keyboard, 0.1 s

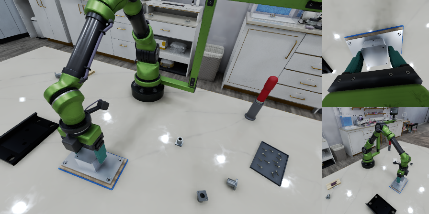R -188 436 262, 0 100 1, 95 0 -32, 72. Camera 500, 4 67 74, 100 -6 0

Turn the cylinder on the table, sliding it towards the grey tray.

> s1
